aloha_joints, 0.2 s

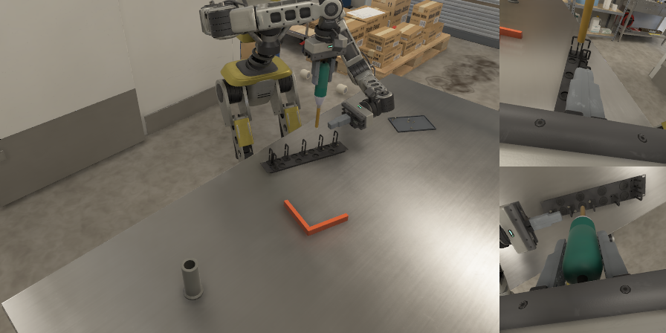R joints 107 16 -88 77 -76 100 63, 477 -42 1048, 1 0 -100, 0 -100 0, 36. L joints 28 23 -27 83 -73 70 -77, 468 26 866, 1 -98 -17, -100 -1 0, 0. Torso joints 361. Base. Camera 1400 -678 1590, -72 32 -62, 40 92 0
[0.482, 0.395, -0.476, 1.443, -1.269, 1.214, -1.342, 0.00, 1.870, 0.279, -1.532, 1.347, -1.322, 1.744, 1.093, 0.33, 0.361, 0.000, 0.000, 0.000]

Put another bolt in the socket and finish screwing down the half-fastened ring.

[0.464, 0.398, -0.527, 1.487, -1.339, 1.172, -1.301, 0.00, 1.849, 0.403, -1.567, 1.527, -1.322, 1.691, 1.138, 0.24, 0.360, 0.000, 0.000, 0.000]
